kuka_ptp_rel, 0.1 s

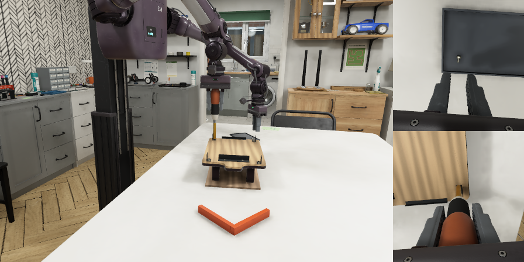R joints 105 14 -121 105 -60 7 73, 415 -34 216, 0 -1 -100, -96 -28 0, 35. L joints 65 48 -96 69 -61 -7 152, 503 341 57, 0 -1 -100, -67 74 -1, 20. Torso joints 832. Base. Camera 778 -1045 395, -39 89 -25, 92 40 1

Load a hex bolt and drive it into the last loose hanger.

R: PTP_REL {A1 -0.07, A2 -0.03, A3 -0.01, A4 0.03, A5 0.02, A6 -0.08, A7 0.05}
R: GRIP(0.4)
